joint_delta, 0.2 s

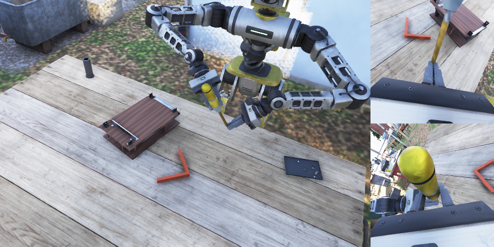R joints 96 48 -104 114 67 -23 62, 499 -31 256, 49 70 -51, 51 -71 -49, 33. L joints 68 47 -87 113 -117 37 12, 459 36 139, 37 -64 -67, -87 -50 0, 2. Torso joints 400. Base. Camera 1273 182 921, -66 -28 -70, -44 90 6

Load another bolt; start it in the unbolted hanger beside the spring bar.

R501500499501503500499490 L500499500499499500500515 B500500500
